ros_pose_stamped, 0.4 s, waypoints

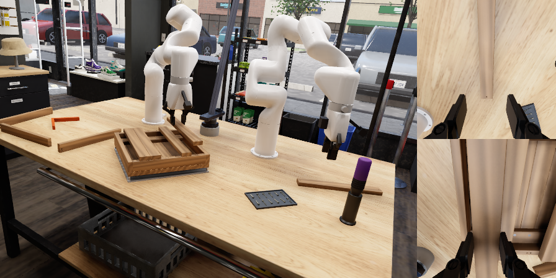R 325 27 155, -1 0 -100, 83 -55 -1, 37. L 212 618 147, -1 0 -100, 90 44 -1, 58. Camera 1324 738 522, -82 -46 -34, -51 85 9
right_pose: {position: {x: 0.3252, y: 0.0271, z: 0.1547}, orientation: {x: -0.881, y: -0.474, z: 0.006, w: 0.004}}
right_gripper: {position: 0.0370}
left_pose: {position: {x: 0.2123, y: 0.6176, z: 0.1472}, orientation: {x: -0.531, y: -0.847, z: 0.002, w: 0.003}}
left_gripper: {position: 0.0578}

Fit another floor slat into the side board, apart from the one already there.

right_pose: {position: {x: 0.3193, y: 0.0249, z: 0.1348}, orientation: {x: -0.884, y: -0.468, z: 0.003, w: -0.001}}
right_gripper: {position: 0.0000}
left_pose: {position: {x: 0.2125, y: 0.6177, z: 0.1471}, orientation: {x: -0.531, y: -0.847, z: 0.001, w: 0.003}}
left_gripper: {position: 0.0573}
